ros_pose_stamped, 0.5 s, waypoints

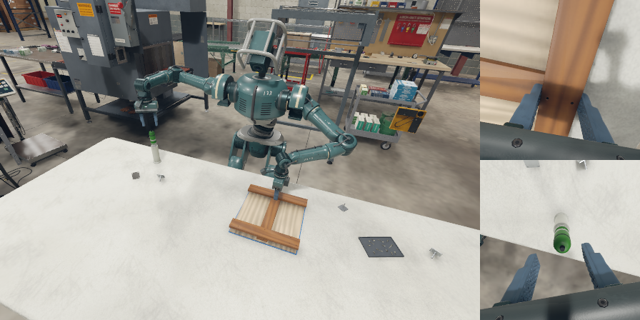R 333 -527 1019, 0 0 -100, 50 -87 0, 56. L 366 222 793, 0 0 -100, -100 1 0, 46. Base. Camera 1265 316 1595, -78 -26 -56, -34 94 4
right_pose: {position: {x: 0.3330, y: -0.5268, z: 1.0190}, orientation: {x: -0.966, y: -0.258, z: -0.002, w: 0.001}}
right_gripper: {position: 0.0561}
left_pose: {position: {x: 0.3662, y: 0.2216, z: 0.7933}, orientation: {x: 0.705, y: -0.709, z: 0.000, w: 0.003}}
left_gripper: {position: 0.0462}
base: {forward: 0.0000, left: 0.0000, turn_left: 0.000}

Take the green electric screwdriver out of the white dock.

right_pose: {position: {x: 0.3285, y: -0.5329, z: 0.9771}, orientation: {x: -0.966, y: -0.258, z: -0.001, w: 0.001}}
left_pose: {position: {x: 0.3665, y: 0.2219, z: 0.7955}, orientation: {x: 0.705, y: -0.709, z: 0.000, w: 0.003}}
left_gripper: {position: 0.0642}
base: {forward: 0.0001, left: 0.0000, turn_left: 0.000}
